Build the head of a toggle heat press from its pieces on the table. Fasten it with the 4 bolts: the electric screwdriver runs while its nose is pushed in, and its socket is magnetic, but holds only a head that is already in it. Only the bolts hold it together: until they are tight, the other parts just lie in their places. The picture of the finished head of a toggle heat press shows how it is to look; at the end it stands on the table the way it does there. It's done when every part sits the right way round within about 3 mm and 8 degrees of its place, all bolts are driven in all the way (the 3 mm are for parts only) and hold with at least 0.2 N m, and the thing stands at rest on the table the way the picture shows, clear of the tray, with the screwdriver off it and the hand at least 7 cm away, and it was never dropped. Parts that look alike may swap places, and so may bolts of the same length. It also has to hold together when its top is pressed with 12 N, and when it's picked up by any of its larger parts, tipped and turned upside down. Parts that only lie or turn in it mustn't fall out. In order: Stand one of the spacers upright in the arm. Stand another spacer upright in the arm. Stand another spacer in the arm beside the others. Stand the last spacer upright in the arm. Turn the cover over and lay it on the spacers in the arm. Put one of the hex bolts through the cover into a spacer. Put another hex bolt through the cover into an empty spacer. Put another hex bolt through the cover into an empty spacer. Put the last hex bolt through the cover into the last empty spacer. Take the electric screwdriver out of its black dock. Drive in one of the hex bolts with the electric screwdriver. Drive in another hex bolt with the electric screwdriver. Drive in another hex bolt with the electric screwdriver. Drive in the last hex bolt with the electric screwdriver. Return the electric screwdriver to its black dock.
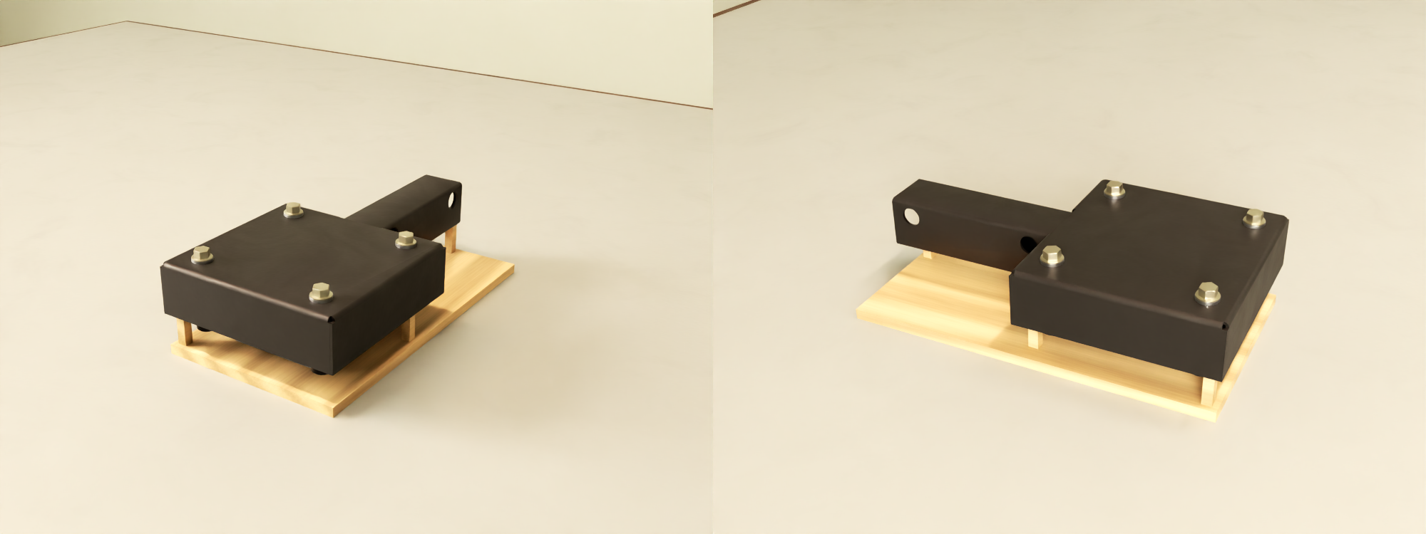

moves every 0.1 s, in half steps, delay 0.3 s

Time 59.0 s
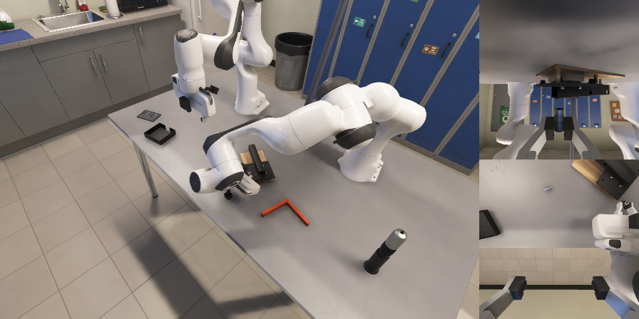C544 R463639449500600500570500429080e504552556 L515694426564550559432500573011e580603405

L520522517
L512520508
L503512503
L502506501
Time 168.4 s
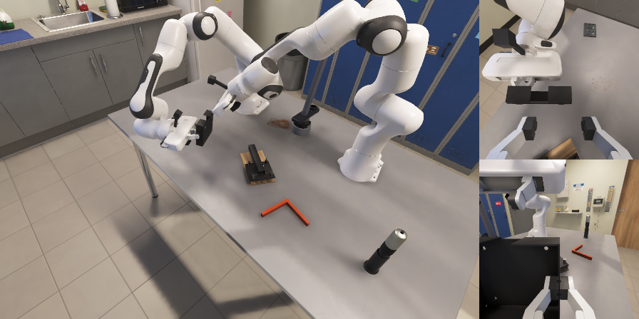C544 R464664453596492474474500404001e455588543 L479644472432571519527500596054e605556448

L467522514502502504500
L472524510
L479522508
L486520504
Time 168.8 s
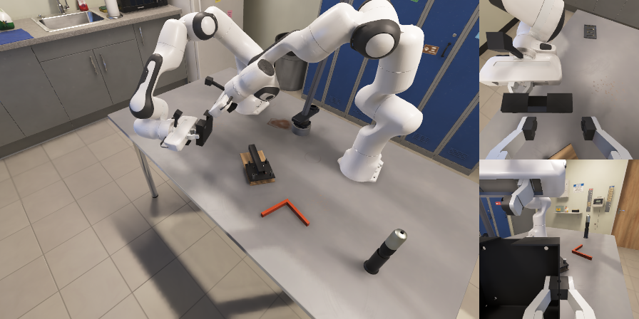C544 R464664453596492474474500404001e455588543 L475646474431570520527500596054e600558447

L493518502
hold
L497502500
L497500500
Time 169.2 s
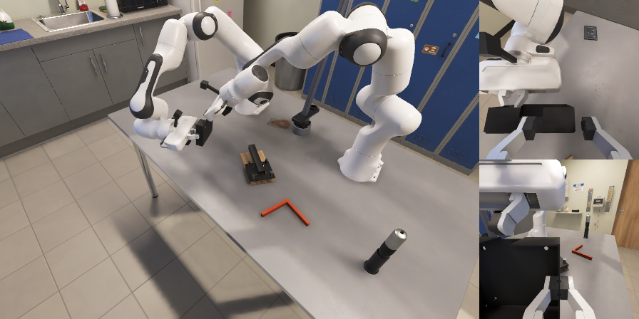C544 R464664453596492474474500404001e455588543 L471651475431569520528500596054e594562447

L497502500
hold
L500500500
hold
